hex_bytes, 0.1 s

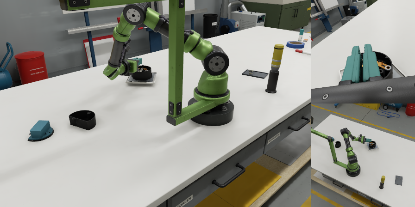R -90 400 1265, 43 9 90, 90 0 -43, 8. Camera 1269, -1 44 90, 100 2 0

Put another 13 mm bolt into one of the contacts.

80086C80F800800800FFF
